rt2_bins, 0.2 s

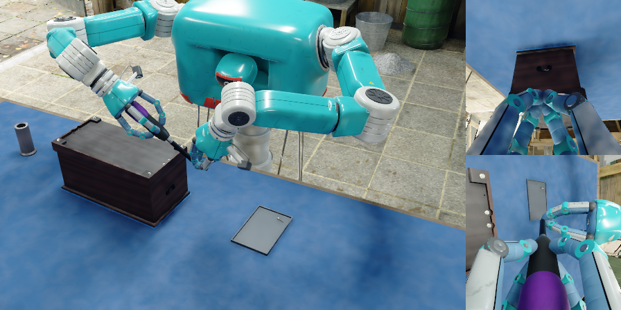R 507 -18 267, -18 70 -69, 77 54 35, 22, tips 0 -18 122, 18 0 122, 0 18 122, -18 0 122. L 485 78 189, -11 -51 -86, 82 45 -37, 1, tips 0 7 124, 6 0 124, 0 -7 124, -3 0 125. Base. Camera 1286 547 837, -75 -36 -56, -43 90 0

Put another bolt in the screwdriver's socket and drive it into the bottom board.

0 128 128 128 128 128 128 240 128 128 127 128 128 127 128 128 128 128 128 128 129 128 129 128 128 128 232 128 143 133 148 128 135 128 109 135 104 128 136 128 128 128
